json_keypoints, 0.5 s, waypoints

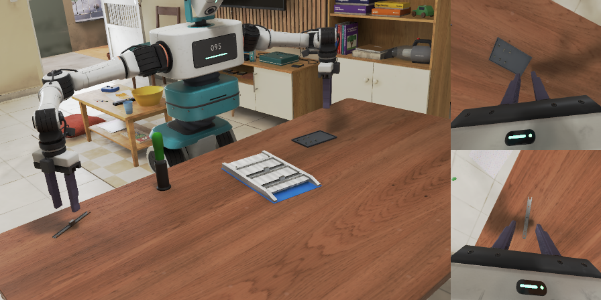R 281 -691 66, 0 0 -100, 91 42 0, 56. L 391 330 129, 0 0 -100, -50 86 0, 30. Base. Camera 1553 -1097 722, -73 57 -39, 64 77 -7
{"right": {"points": [281.7, -691.5, 186.4, 246.8, -707.2, 66.6, 315.6, -675.6, 66.3]}, "left": {"points": [389.9, 330.2, 248.7, 378.0, 352.0, 128.7, 403.0, 308.8, 128.7]}, "base": [0.0, 0.0, 0.000]}

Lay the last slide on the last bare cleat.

{"right": {"points": [282.4, -690.8, 186.2, 260.8, -722.4, 66.4, 302.7, -659.4, 66.0]}, "base": [-0.1, 0.0, 0.000]}
